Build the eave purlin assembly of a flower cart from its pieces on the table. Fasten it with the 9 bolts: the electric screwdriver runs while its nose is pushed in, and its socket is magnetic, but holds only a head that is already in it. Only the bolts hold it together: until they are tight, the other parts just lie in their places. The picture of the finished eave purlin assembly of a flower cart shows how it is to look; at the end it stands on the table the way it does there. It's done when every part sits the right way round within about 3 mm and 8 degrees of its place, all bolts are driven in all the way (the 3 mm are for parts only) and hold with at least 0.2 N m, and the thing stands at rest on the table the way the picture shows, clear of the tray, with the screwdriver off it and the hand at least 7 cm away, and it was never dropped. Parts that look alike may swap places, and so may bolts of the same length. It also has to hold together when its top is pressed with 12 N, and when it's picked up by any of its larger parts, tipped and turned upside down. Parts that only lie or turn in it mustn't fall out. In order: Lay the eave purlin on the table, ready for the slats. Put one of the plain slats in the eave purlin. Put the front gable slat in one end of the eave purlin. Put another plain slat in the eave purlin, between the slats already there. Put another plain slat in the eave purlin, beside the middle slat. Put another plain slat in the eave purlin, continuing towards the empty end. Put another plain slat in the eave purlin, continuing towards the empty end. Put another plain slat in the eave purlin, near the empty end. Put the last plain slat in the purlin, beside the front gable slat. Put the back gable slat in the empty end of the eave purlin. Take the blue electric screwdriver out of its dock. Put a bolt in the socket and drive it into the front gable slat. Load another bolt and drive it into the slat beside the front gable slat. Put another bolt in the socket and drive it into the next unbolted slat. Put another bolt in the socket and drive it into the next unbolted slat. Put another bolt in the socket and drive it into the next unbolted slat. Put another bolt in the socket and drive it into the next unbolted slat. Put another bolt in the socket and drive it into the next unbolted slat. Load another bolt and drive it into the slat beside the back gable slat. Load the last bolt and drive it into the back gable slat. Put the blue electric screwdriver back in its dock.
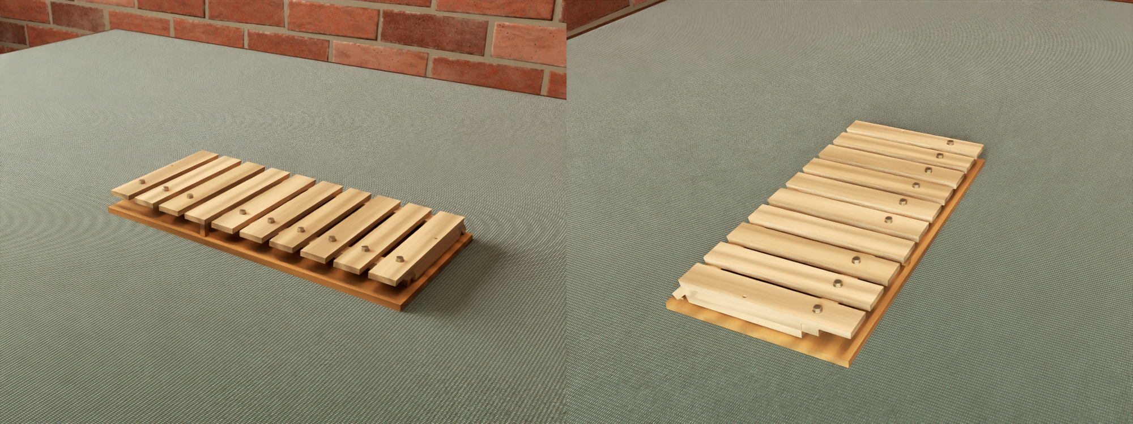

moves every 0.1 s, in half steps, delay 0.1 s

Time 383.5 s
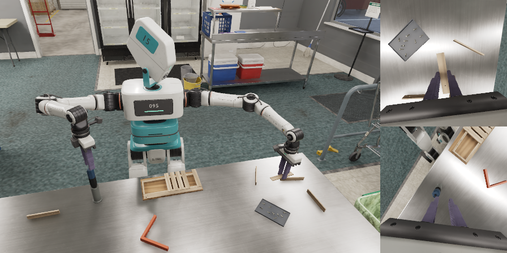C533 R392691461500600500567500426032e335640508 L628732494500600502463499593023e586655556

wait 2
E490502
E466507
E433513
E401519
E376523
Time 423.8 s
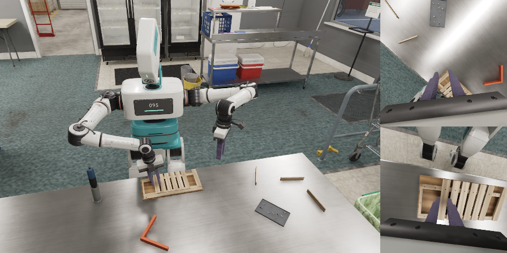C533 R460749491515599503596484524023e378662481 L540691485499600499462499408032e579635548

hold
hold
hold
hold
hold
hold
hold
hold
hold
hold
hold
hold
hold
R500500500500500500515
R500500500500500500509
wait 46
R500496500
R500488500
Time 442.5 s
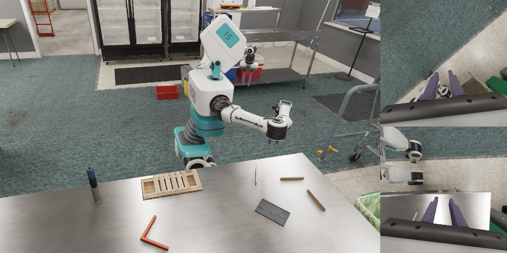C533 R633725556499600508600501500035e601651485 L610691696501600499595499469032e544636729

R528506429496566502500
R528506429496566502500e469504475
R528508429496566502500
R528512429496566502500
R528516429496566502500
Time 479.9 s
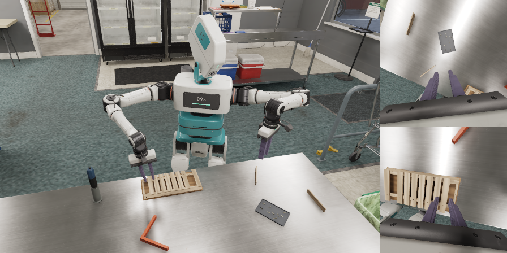C533 R452738490515599504404515476032e398658547 L591687482499600500435499424032e642636535

R477408514499502509500e490458520 L586530489500516500500
R473404517499502509500 L588540491500518500500
R470406519499502509500 L586546489498518499503
R467408520499502509500 L583550490499518497500
R465410519499502509500 L582550489499518497500
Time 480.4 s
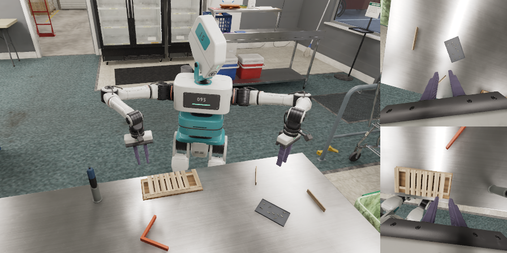C533 R444711494507600501403507478032e395648553 L616697479498600500423498436032e649644544

R468420518499502509500 L583550490498518499496
R472434516500500507500 L583550490498518499500
R478454512501500506500 L584550488500518500500e508510514
R485472509500500504500 L584550488500520500506
R492488505 L584552488498520499500
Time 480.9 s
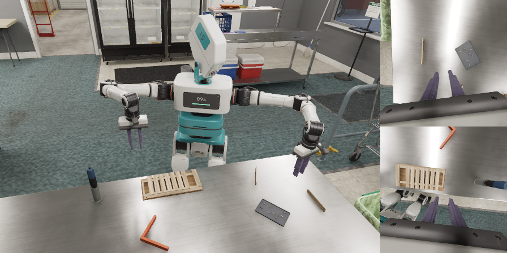C533 R437692499501600500402501479032e394642558 L639711476498600500413498450031e653650549

L582556489499518497500
R500500500 L577560489499518497500
L573562491498518499500
L568564492498516499500
L556564492498514499500
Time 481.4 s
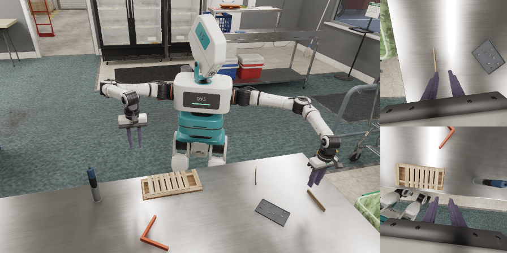C533 R436692499500600499402500479032e393641559 L661727474498600501406499466031e652653548

L542558493498512499500
L528548496498508499500
L515536498
L506524499
L500512500
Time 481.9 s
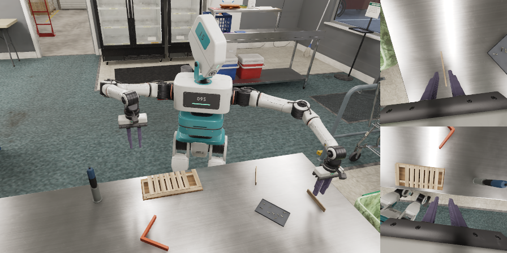C533 R436692499500600499402500479032e393641559 L670740473499600501403499474031e650657543

hold
hold
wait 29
L500500500500500500503
L501504498
L499510497500500500496
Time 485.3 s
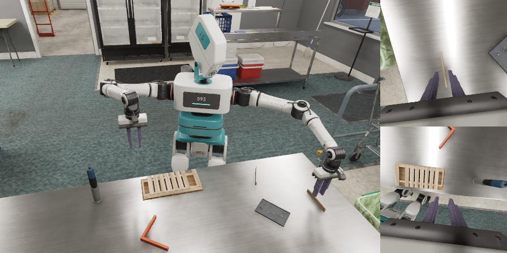C533 R436692499500600499402500479032e393641559 L670742473499600500404499474031e650658543

L500520496
L500530496
L500534496
L499534497
L500526500
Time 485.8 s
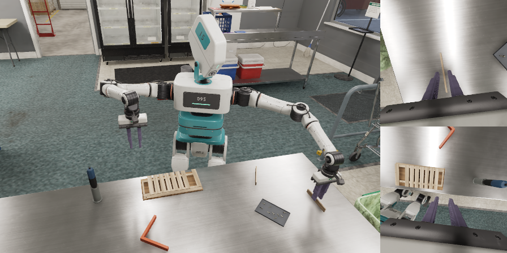C533 R436692499500600499402500479032e393641559 L670748472499600500404499474027e649660541

L500516500e498498496
L500508500
hold
hold
L500500500500500500473
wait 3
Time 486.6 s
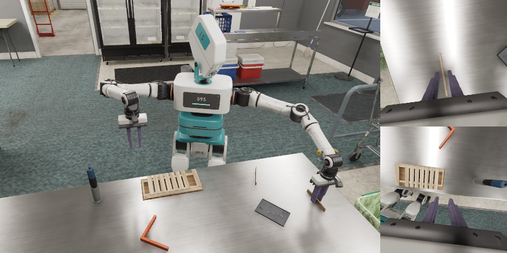C533 R436692499500600499402500479032e393641559 L670752472499600500404499474027e648660539

hold
hold
hold
hold
hold
hold
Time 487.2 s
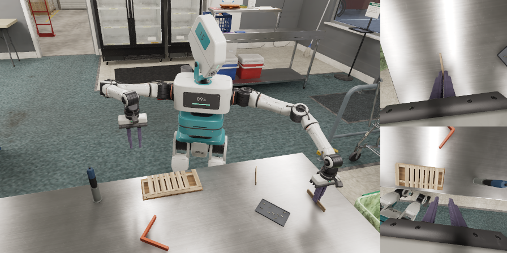C533 R436692499500600499402500479032e393641559 L670752472499600500404499474004e648660539

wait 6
L497498501
L492496498
L486496496
L480498495
L480500495
L480502495
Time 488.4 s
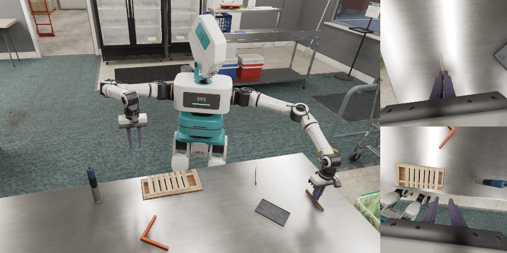C533 R436692499500600499402500479032e393641559 L667751471499600500404499474004e648660539

L486502496
L492502498
L496502500499500506500
L497502501497500512500
L502500501495500520500
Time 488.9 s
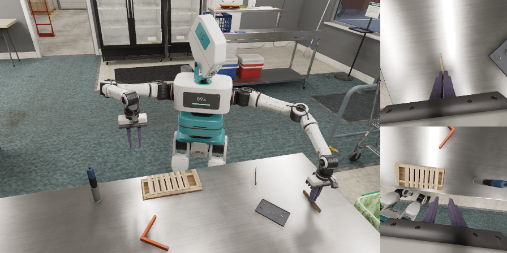C533 R436692499500600499402500479032e393641559 L663752470497600500404497474004e648660539

L503500502493500526500
L504500500492500528500
L503500499492500525500
L500500500494500517500
L500500500498500511514
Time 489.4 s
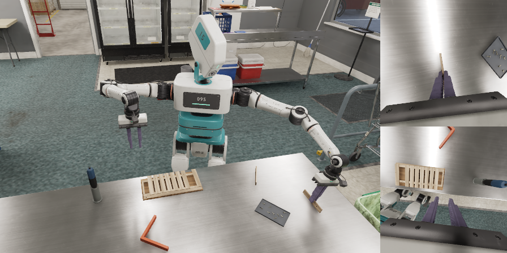C533 R436692499500600499402500479032e393641559 L664752470475596493407474475004e647664538

L501500498499500506505
L502500501499500502509
L503498502
L506498501500500500515
L504498500
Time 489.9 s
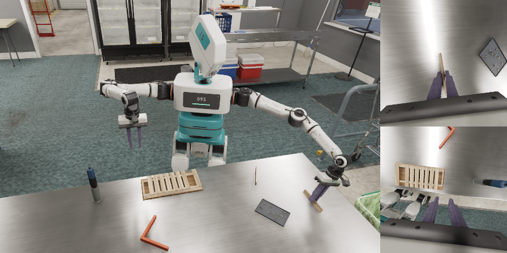C533 R436692499500600499402500479032e393641559 L665752471469595492408468475018e646666537

L503500502500500500517
L505498503
L508498502500500500505
L506498501
L504498500500500500503
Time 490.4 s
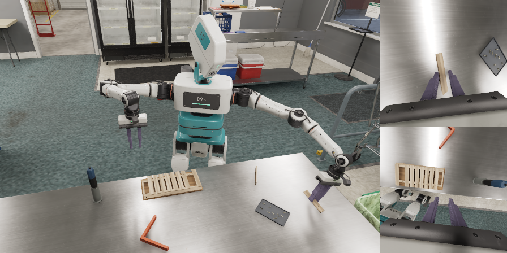C533 R436692499500600499402500479032e393641559 L666751471469595492409468475030e646666536

L504498500
L504498500
L502500501502500497500
L500500500504500490500
L500500500505500484500
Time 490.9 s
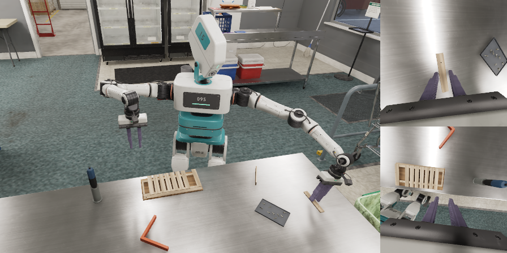C533 R436692499500600499402500479032e393641559 L667751471470595492408469475033e646666536

L502498501506500478504
L500498500507500474500
L500498500508500472505
L500498500505500477500
L501498498502500485500
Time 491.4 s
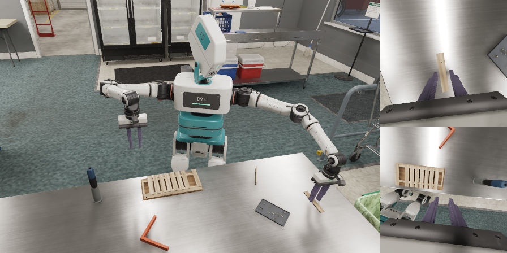C533 R436692499500600499402500479032e393641559 L667750471491600498404491474038e648661540

L501498498502500492500
hold
hold
hold
hold
hold
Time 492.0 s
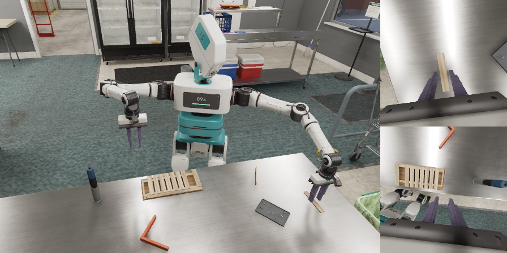C533 R436692499500600499402500479032e393641559 L667750471498600500404498474038e649660540

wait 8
L500502500500500500503
L499508502
L501512503501500498496
L501514503
L500514500
L500508500
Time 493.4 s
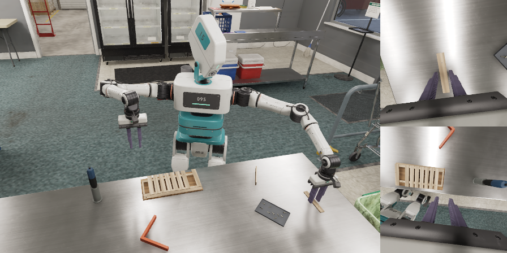C533 R436692499500600499402500479032e393641559 L667753471499600500404499474034e648660539

hold
L500500500500500500466
hold
L500500500
hold
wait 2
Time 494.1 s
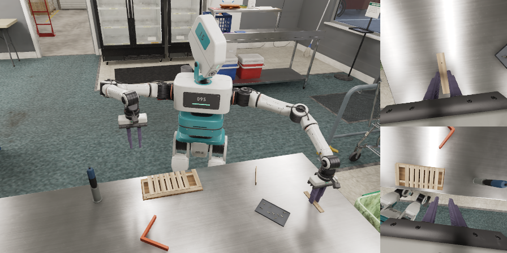C533 R436692499500600499402500479032e393641559 L667753471499600500404499474023e648661539

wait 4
E489503
E467510
E447516
E442517
E459512
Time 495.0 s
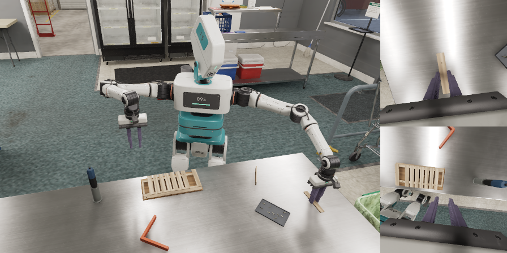C533 R436692499500600499402500479032e393641559 L667753471499600500404499474023e648661539

hold
hold
hold
hold
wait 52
L500494500
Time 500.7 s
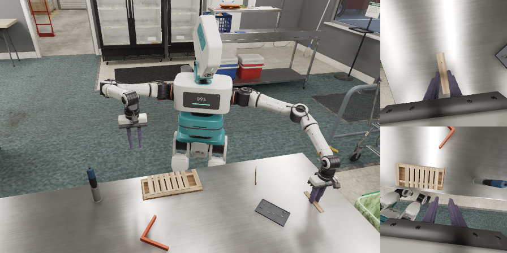C533 R436692499500600499402500479032e393641559 L667753471499600500404499474023e648661539

L499486502
L491474503500506500500
L480466504500512500500
L460462507500524500500
L440462513500534500500
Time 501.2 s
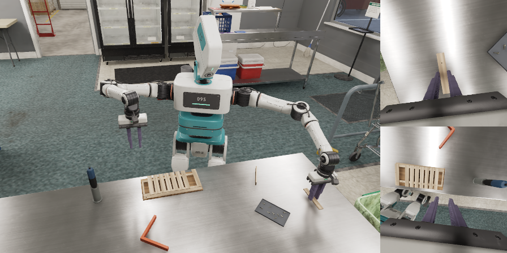C533 R436692499500600499402500479032e393641559 L664747472499600500402499480023e650659542

L422466516502544501500e513484527
L409472518501552502500
L402478520501556502500
L403482523502556501500
L402486520502556501500
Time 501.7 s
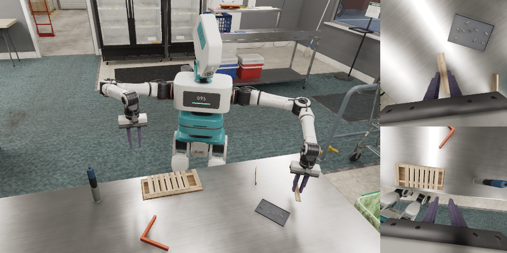C533 R436692499500600500402500479032e393640559 L643739476500600500402500522023e653656549

L397490521503556503500
L397494521503556503500e489488480
L398496519501556502500
L399496517499556502500
L400498520502554501500e480490463
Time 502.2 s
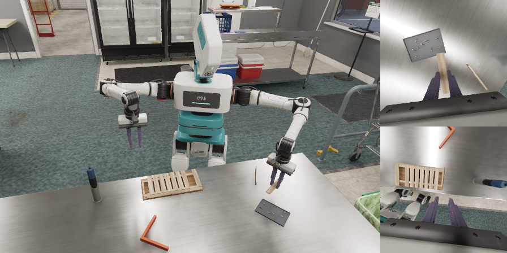C533 R436692499500600499402500479032e393640559 L616737481500600502427499569023e651654545

L400496520502554501500
L400496518501556502500
L400496520501556502500e465486452
L399496521501556502500
L402494520500556500500
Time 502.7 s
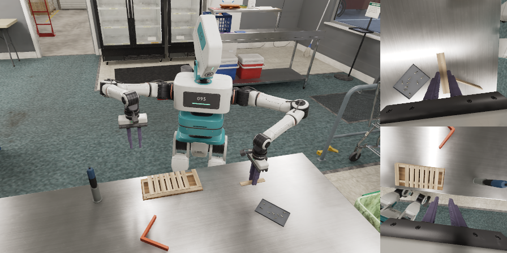C533 R436692499500600500402500479032e393641559 L585736487501600502478498598023e643651533

L399494521501556502500
L401496522501556502500e439486446
Re501494502 L402496520501556502500
L400496518499556502500
L400496518499554502500
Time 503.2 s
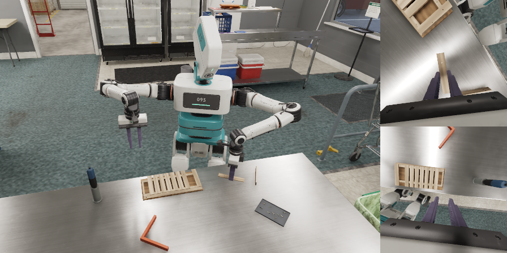C533 R436692499500600499402500479032e394641559 L558734493502600502532497595023e627647517

L400500518499554502500
L400502520501556502500
L401506522501556502500
L402510520499556502500
L404514519499554502500e406508478
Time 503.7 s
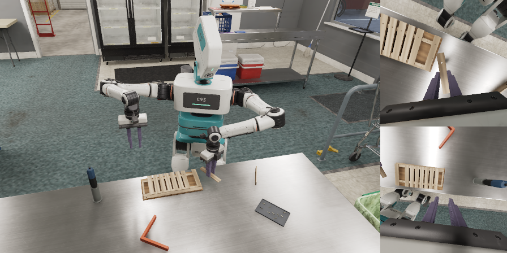C533 R436692499500600499402500479032e394640559 L530735498502600502576497565023e604648505

L406514519499552502500
L419516517499546502500
L436518512499536502500
L458520506499522502500
L478522504499512502500
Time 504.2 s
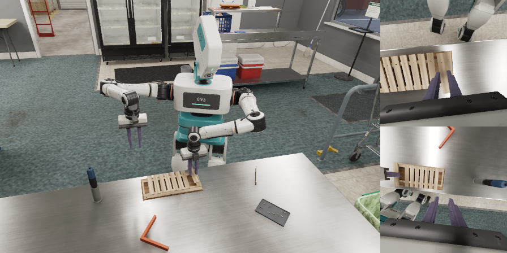C533 R436692499500600500402500479032e394640559 L509739502502600501595497530023e581652501

L491522501
L498518501500502500500
L500514500
L500510500
hold
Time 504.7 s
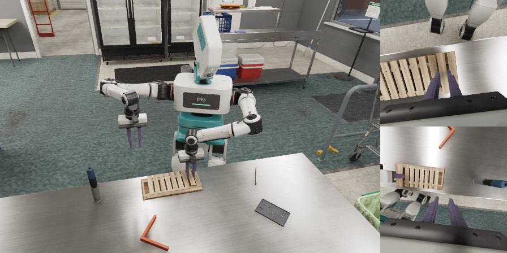C533 R436692499500600499402500479032e394640559 L506744503502600501597498524023e578655501

hold
hold
L501500498
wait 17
L500502500
L500506500499500502500
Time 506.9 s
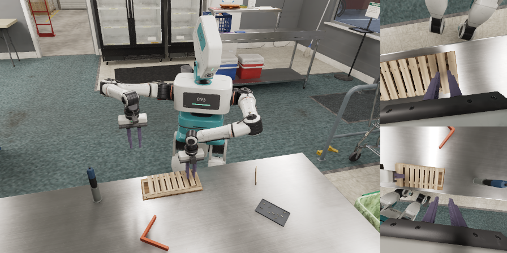C533 R436692499500600499402500479032e394640559 L506745503502600501597498524023e578656501

L501508498
L502510499498498501500
L501508498
L501506498
hold
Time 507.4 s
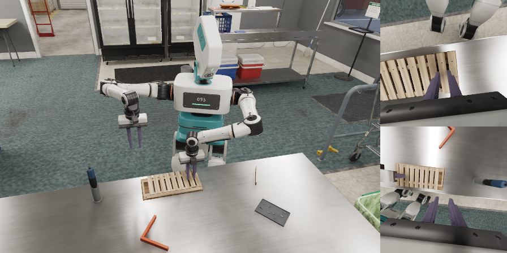C533 R436692499500600499402500479032e394640559 L506747503501600500597499525023e578657501

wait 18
L500500500500500500514
L500500500500500500509
hold
hold
hold
hold
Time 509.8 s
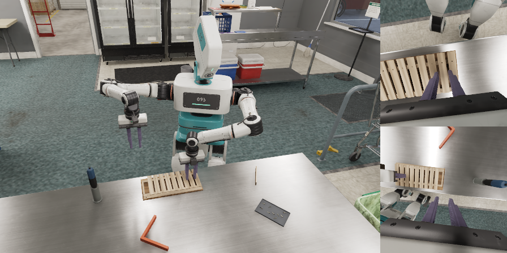C533 R436692499500600499402500479032e394640559 L506747502501600500597499525032e578657501

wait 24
L500496500
L500488500
L502478501
L506462500500498500500
L513448498500496500500
